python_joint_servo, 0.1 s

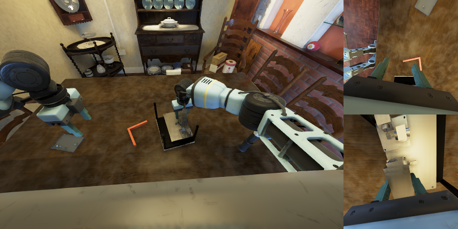R joints 92 11 -93 56 -99 77 -146, 584 -93 90, 0 -1 -100, -22 98 -1, 50. L joints 111 65 -87 121 95 -95 -34, 400 302 292, 0 0 -100, 100 0 0, 63. Torso joints 476. Base. Camera 142 -5 633, 64 -4 -77, -6 -100 0
right.servo_j([1.611, 0.193, -1.629, 0.979, -1.727, 1.351, -2.553])
right.gripper.move(0.050)
left.servo_j([1.942, 1.126, -1.523, 2.106, 1.661, -1.656, -0.585])
left.gripper.move(0.063)
torso.move(0.476)
base.move(0.000, 0.000, 0.000)

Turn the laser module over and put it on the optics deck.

right.servo_j([1.605, 0.185, -1.631, 0.964, -1.729, 1.345, -2.560])
right.gripper.move(0.040)
left.servo_j([1.941, 1.127, -1.523, 2.107, 1.661, -1.656, -0.585])
